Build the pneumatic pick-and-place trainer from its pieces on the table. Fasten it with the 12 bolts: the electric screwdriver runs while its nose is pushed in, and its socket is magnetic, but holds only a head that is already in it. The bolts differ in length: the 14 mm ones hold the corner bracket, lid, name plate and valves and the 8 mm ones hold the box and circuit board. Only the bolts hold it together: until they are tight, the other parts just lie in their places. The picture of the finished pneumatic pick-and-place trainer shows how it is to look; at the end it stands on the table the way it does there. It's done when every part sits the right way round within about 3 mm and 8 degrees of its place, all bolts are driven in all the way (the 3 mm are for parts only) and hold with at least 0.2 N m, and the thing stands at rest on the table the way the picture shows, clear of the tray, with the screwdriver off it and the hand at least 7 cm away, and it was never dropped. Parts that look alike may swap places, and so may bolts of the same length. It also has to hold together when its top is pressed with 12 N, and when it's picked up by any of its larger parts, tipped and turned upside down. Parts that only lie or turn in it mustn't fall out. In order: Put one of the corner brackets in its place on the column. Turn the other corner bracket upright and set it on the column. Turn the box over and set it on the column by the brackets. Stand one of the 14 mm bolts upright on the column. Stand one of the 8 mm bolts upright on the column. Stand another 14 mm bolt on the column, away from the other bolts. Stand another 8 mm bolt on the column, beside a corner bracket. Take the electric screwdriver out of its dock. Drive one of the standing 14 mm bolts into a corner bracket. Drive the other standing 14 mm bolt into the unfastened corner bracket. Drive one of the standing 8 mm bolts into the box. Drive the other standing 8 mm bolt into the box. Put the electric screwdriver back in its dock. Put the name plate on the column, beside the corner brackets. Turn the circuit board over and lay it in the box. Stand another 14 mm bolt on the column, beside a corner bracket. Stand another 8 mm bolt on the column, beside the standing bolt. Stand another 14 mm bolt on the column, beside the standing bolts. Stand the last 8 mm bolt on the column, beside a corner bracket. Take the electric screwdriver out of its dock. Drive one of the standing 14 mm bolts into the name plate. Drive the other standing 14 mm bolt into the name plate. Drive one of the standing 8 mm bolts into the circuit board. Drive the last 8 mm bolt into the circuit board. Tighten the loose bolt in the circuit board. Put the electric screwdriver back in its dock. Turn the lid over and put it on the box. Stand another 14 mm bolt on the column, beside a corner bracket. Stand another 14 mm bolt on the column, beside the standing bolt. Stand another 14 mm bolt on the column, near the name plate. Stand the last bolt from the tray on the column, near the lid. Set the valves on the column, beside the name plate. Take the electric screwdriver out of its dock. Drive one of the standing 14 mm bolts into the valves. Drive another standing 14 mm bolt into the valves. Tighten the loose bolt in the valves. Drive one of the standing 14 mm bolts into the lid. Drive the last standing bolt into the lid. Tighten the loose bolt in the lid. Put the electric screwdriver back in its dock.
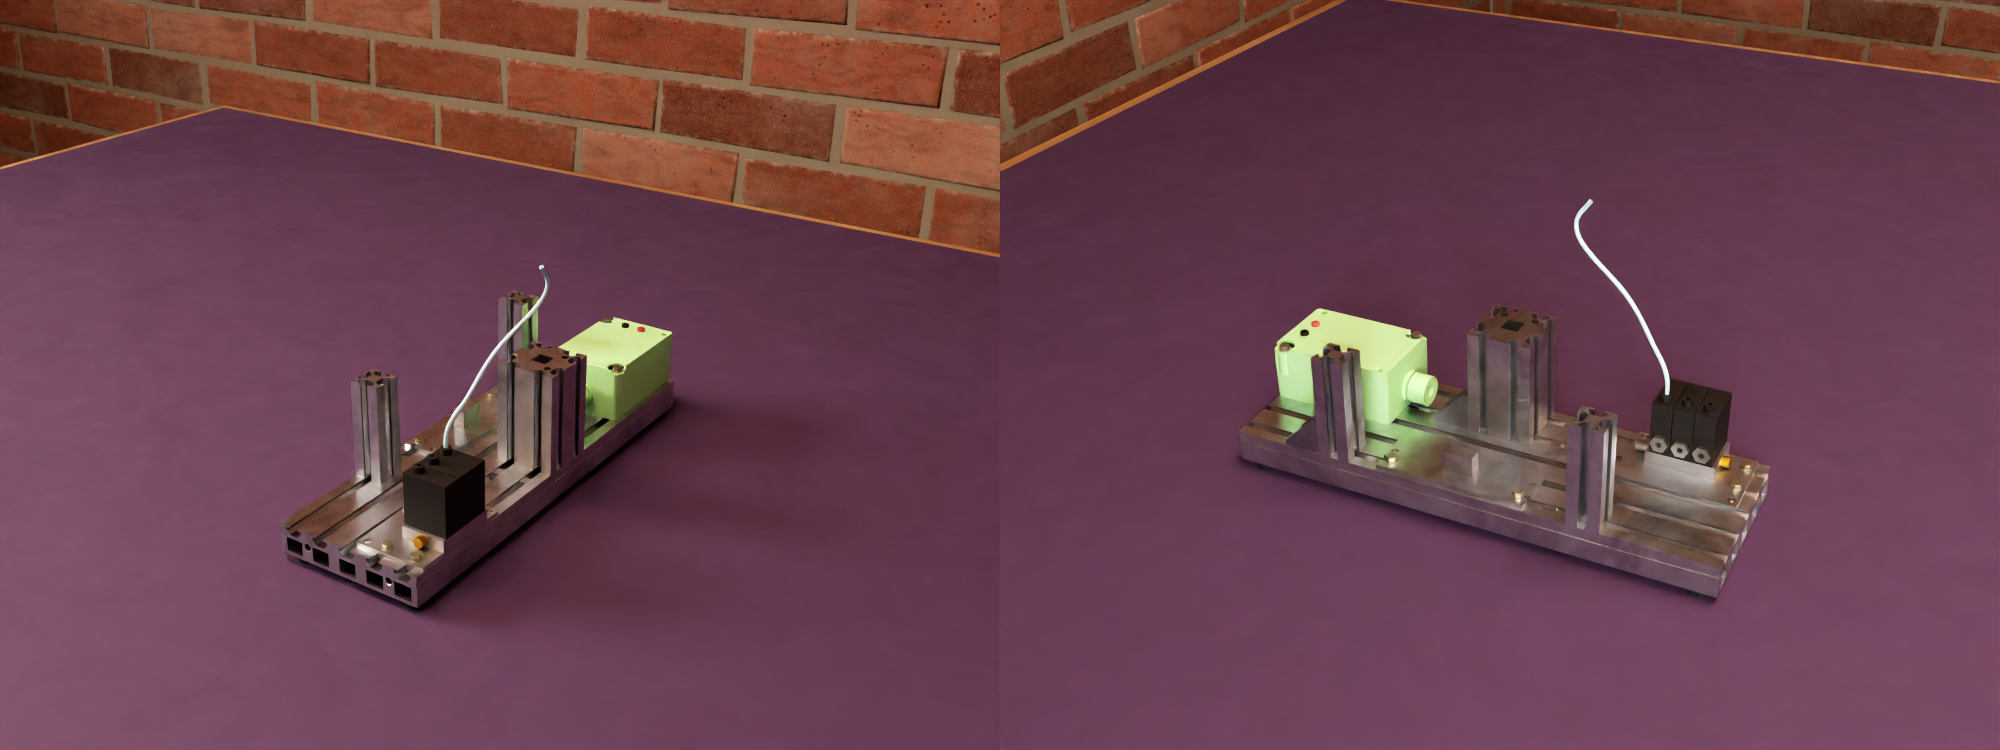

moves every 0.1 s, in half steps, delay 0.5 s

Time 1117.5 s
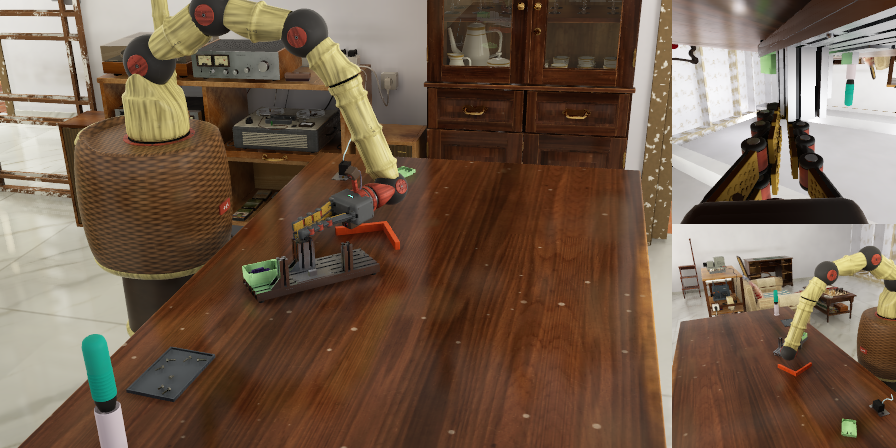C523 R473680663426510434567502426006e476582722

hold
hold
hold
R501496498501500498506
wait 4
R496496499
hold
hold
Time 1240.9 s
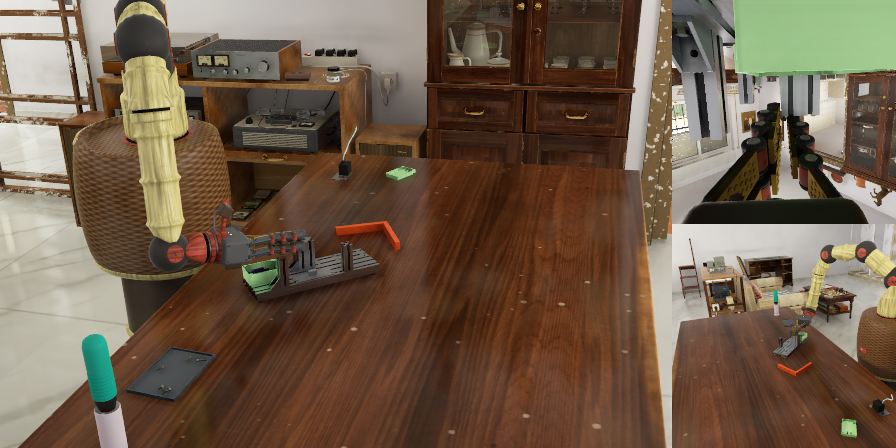C523 R470680648587516546453501588006e401571653

hold
hold
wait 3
R496496502
R494496501
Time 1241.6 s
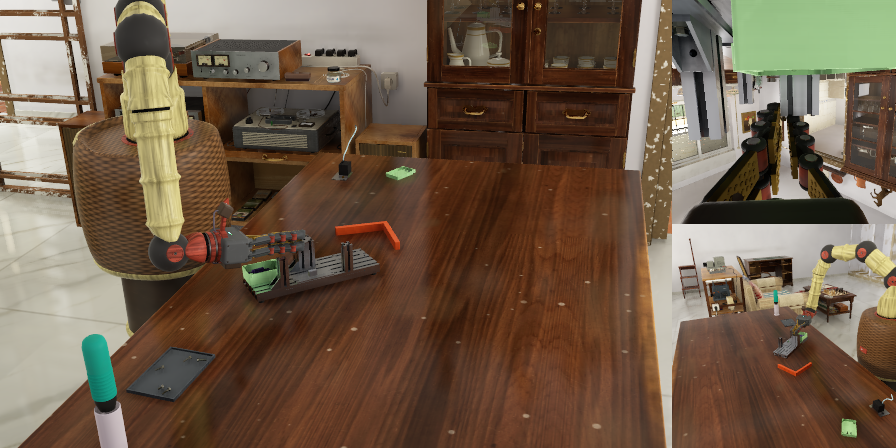C523 R470680649587516546453501588006e400571653

R494496501
hold
R496498502
hold
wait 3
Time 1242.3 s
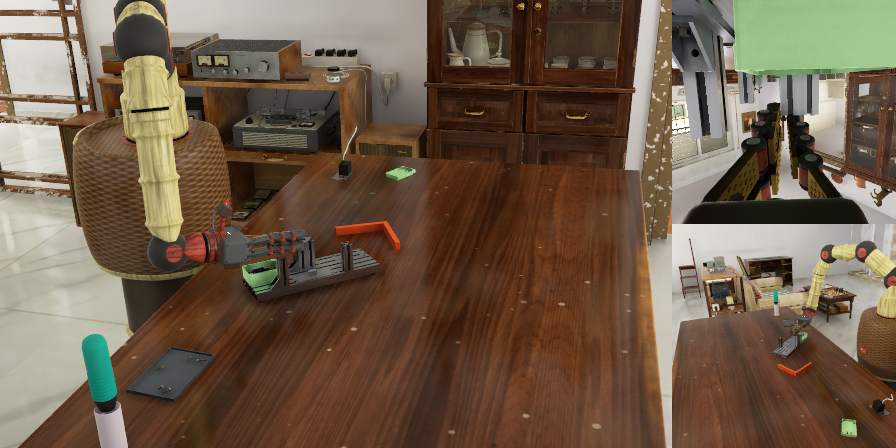C523 R470680648587516546453501588006e400571653

hold
hold
hold
hold
hold
R493496503
R492496502500500500506
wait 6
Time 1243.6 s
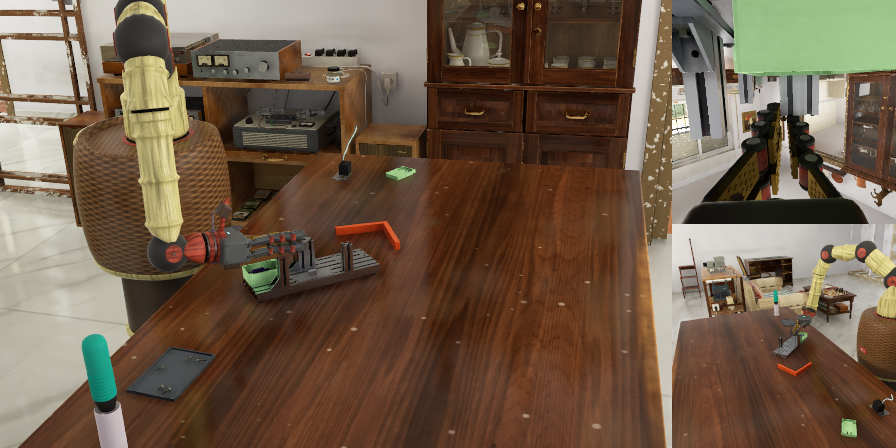C523 R470680648587516546453501588006e400571653

hold
hold
R499496502
hold
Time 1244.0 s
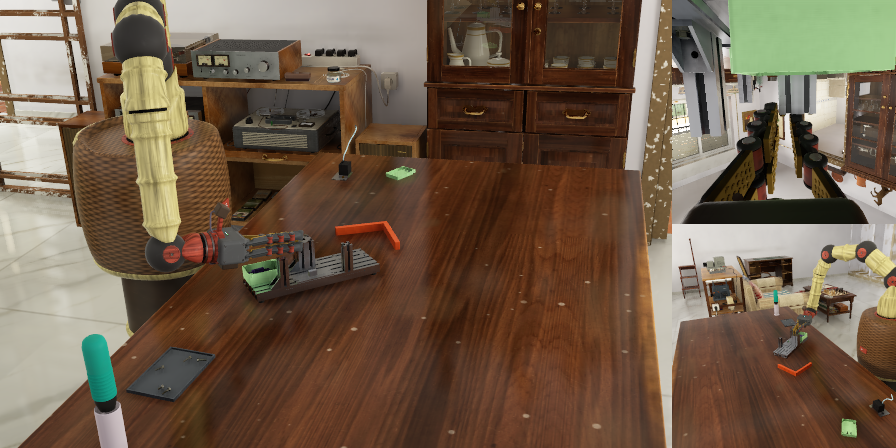C523 R469680648587516546453501588012e399571653

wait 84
R497488498
R492476490
R483470472488498499500
R472474452472496498500
R466480439453492498500
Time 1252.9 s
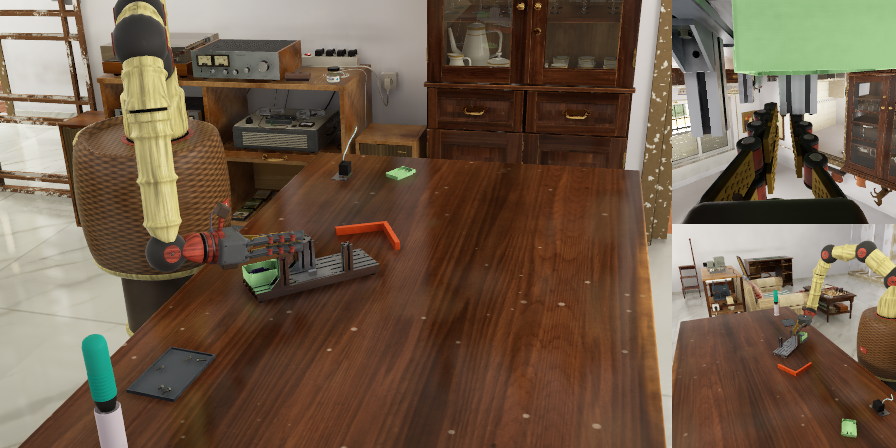C523 R469680648587516546453501588012e399571653

R463488440440486496500
R465490441431482495500
R468492440430480497500
R468494440432476498500
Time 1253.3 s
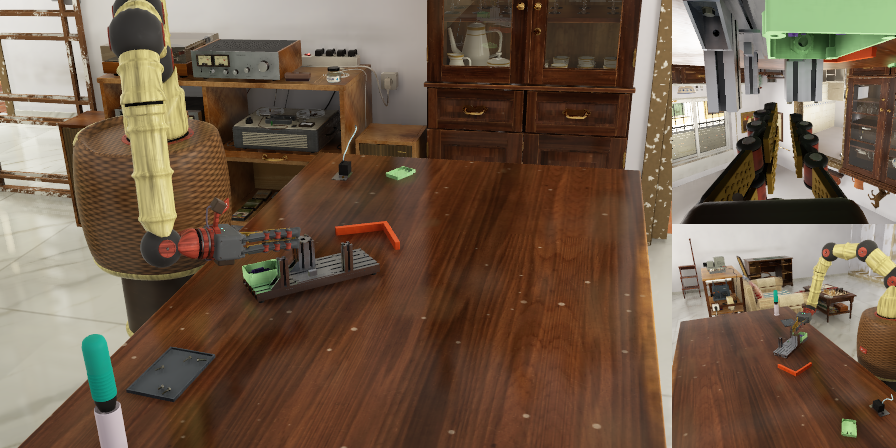C523 R466675642587520546452509587012e396567653

R466496439433474499500
R464500438433470499500
R464502438434468502503
R463502440436464503503
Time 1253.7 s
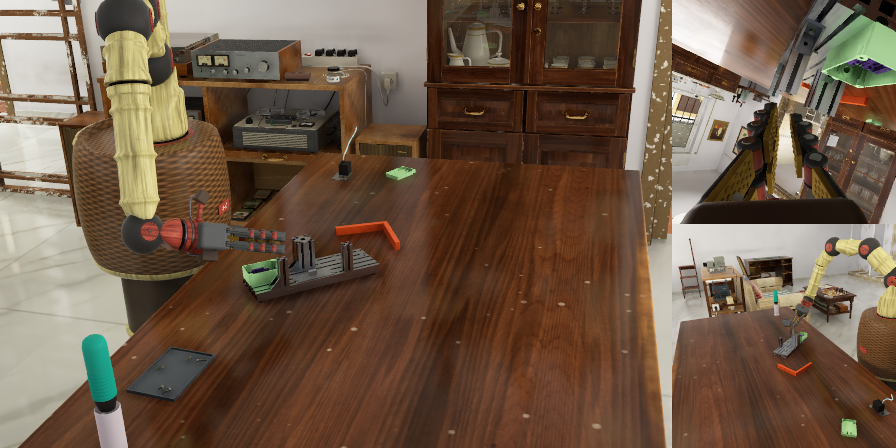C523 R458673628582540542443551564012e392559655

R460498440437462504503
R462496439440460504503
R464498438442458505496
R466502439445454507500
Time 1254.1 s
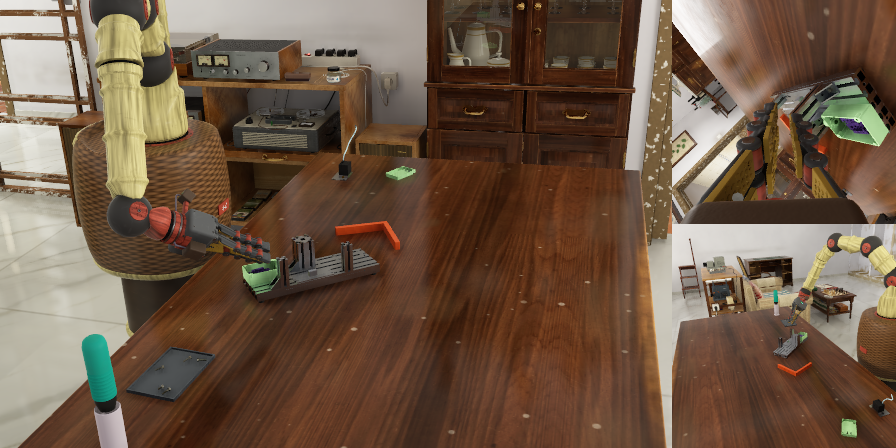C523 R452674617575556537434571527012e390555657

R465502441446452510500
R467504442447450511505
R467506442449450512500
R467508442453448512500
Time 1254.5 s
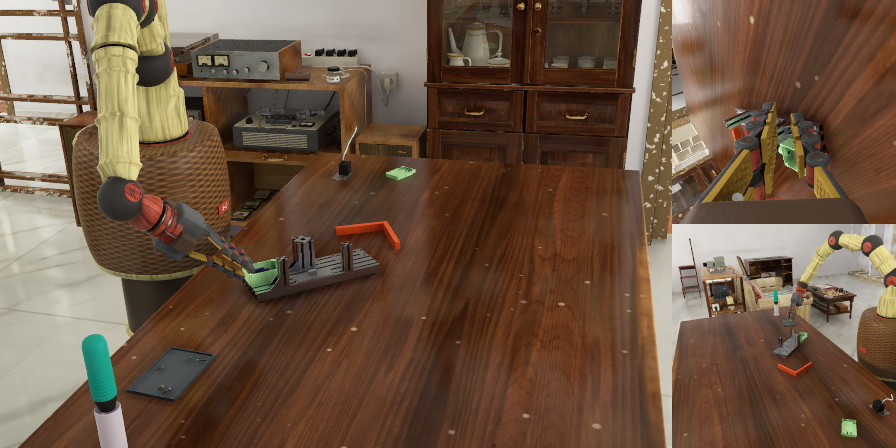C523 R444674602562573528434568470016e390552658

R464508442457444515500
R465508441458442516500
R466510439459442518500
R468512440462442521500
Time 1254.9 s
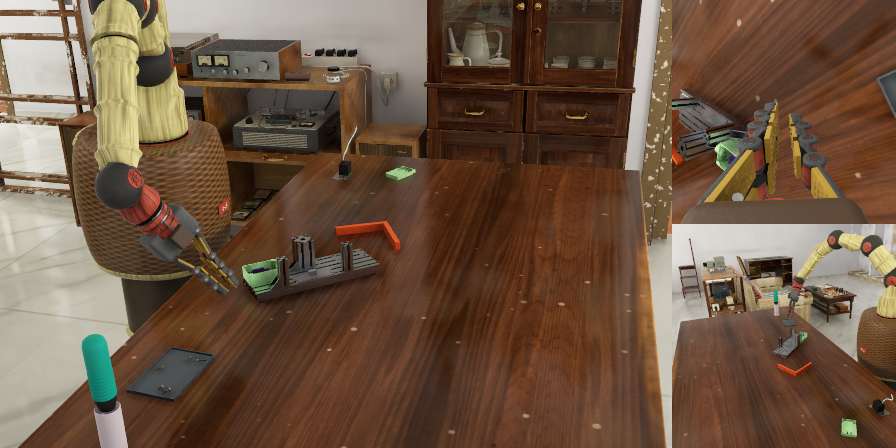C523 R437676590548586519449545427011e391552658

R468512440467440521500
R467510442468438522500
R467514442472438525500
R464516442473442526500
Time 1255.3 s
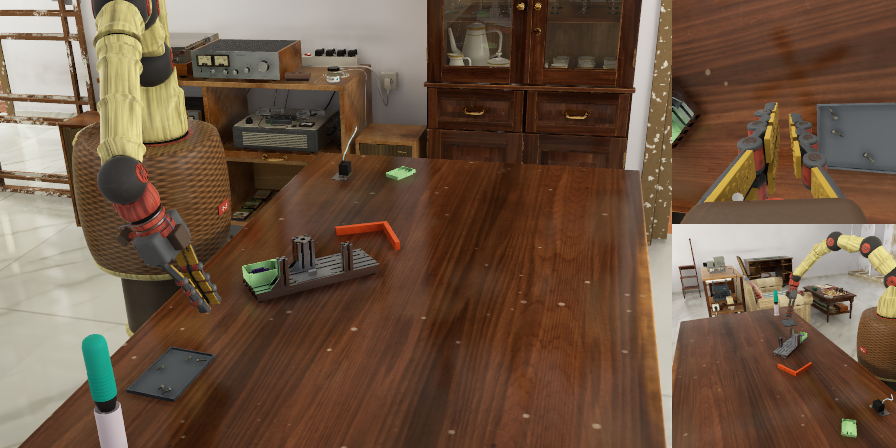C523 R430678579534593511477520405011e392554656

R460522440479446524500
R458528436486462517500
R458536436
R468540455498498503500
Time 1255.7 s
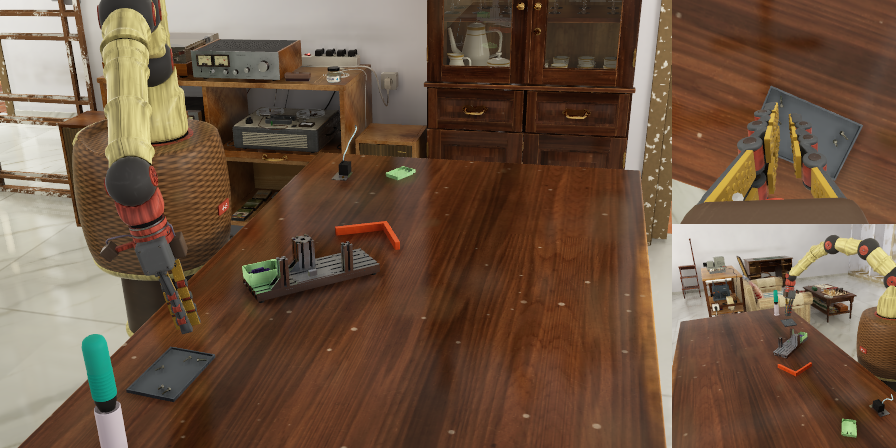C523 R422682565515599500525496403011e395559654

R485538483
R501528503
R503520509
R501512506
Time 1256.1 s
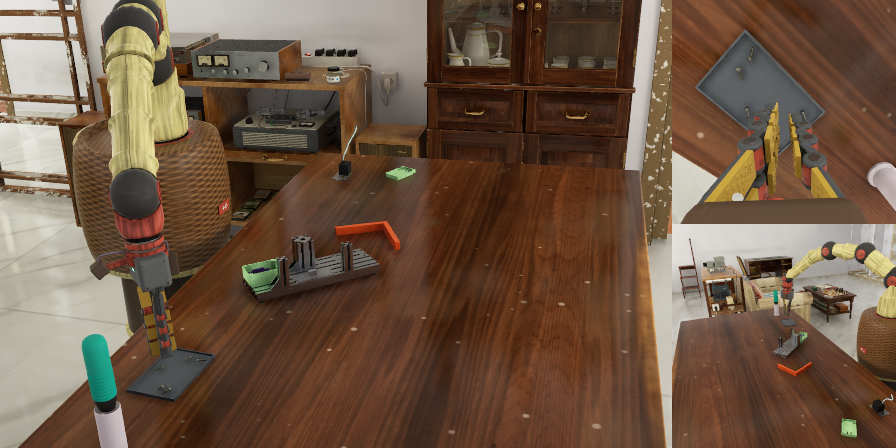C523 R414689551506600495546493412011e395571649

hold
hold
R499496504
hold
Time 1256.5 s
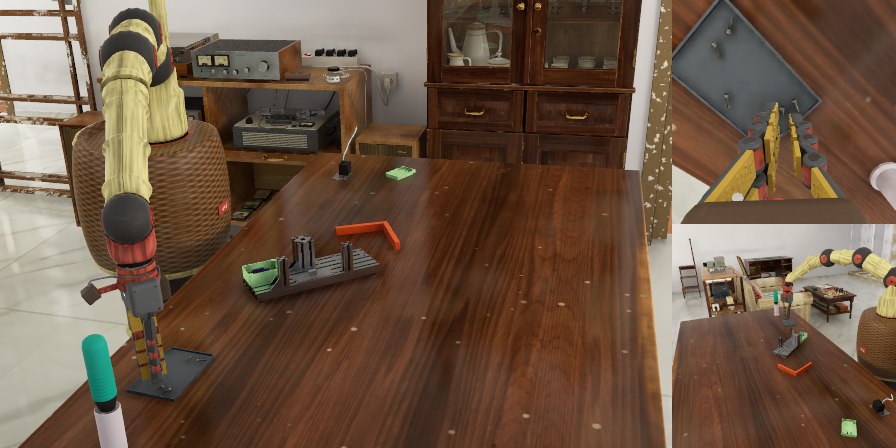C523 R414695551505600494546492411011e395578647

hold
hold
hold
hold
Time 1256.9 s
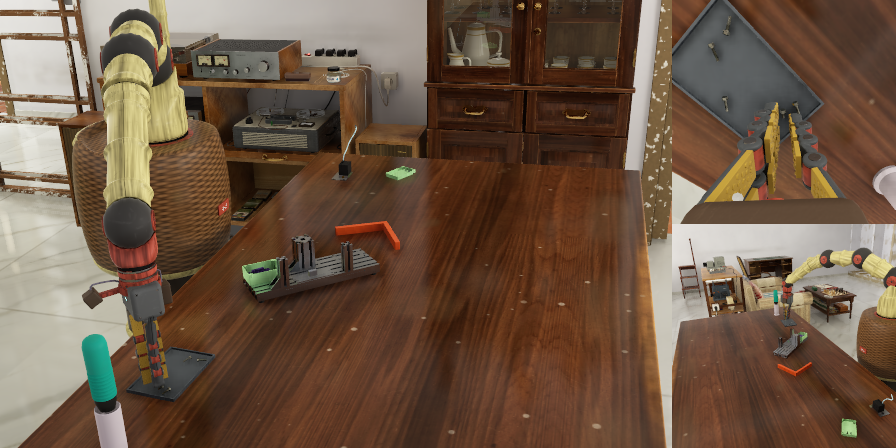C523 R413696550505600494546492411011e395579647

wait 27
R499498502
R499502502
R499506502
R499508502
R499506502
R501504503
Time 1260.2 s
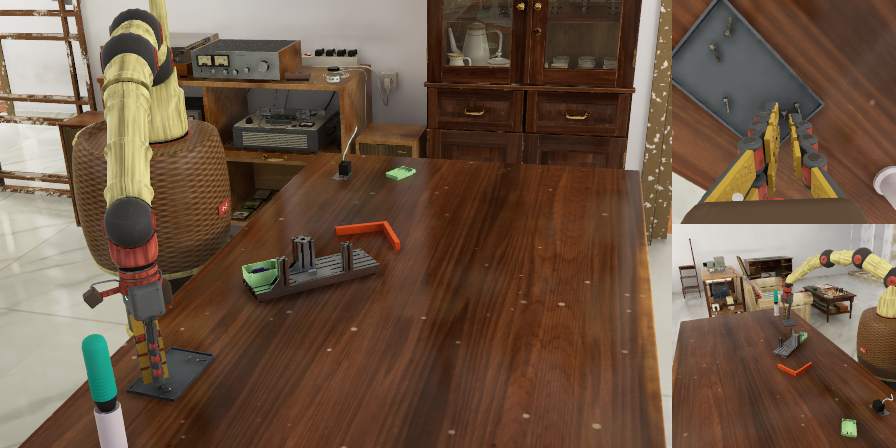C523 R414696550505600494546492411011e395579647

R501500503
R499500504
R498502503
R498504503
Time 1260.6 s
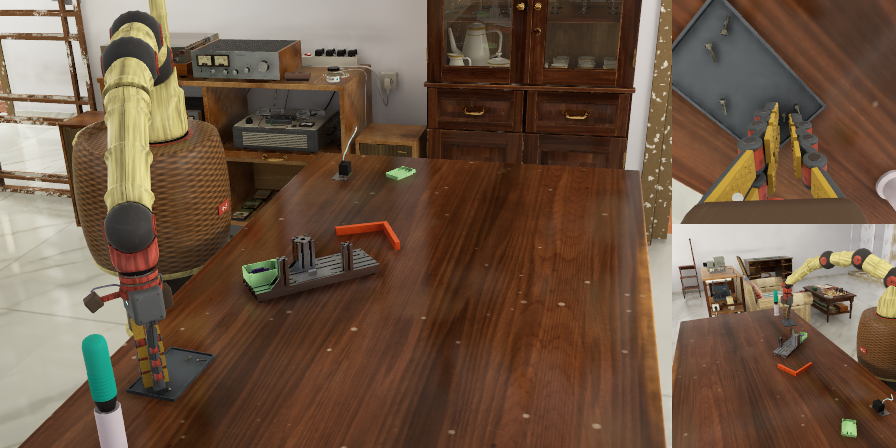C523 R414698550505600494546492411011e395581646

R498496503
hold
hold
hold
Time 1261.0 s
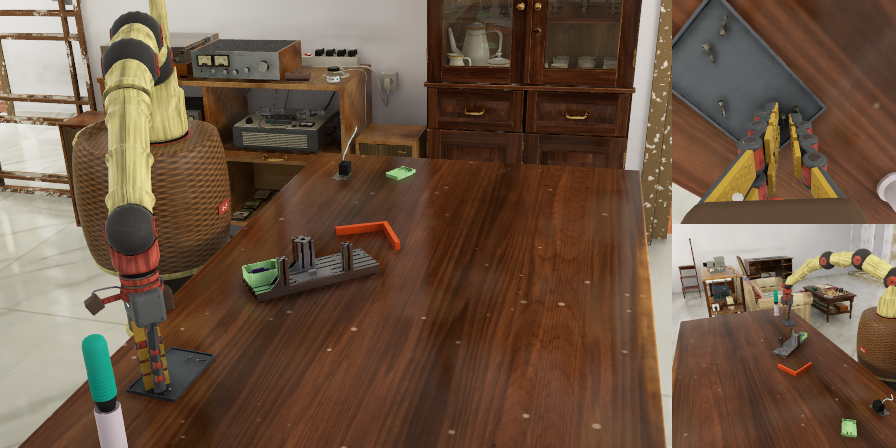C523 R414699550505600494546492411011e395581646

hold
hold
hold
hold
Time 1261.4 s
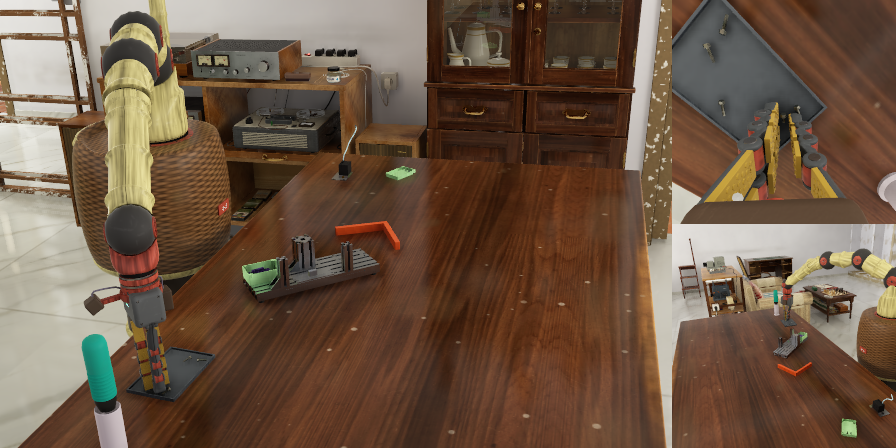C523 R414699550505600494546492411011e395581646

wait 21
R501496503498500499496
hold
hold
R498498503
hold
R498496503
hold
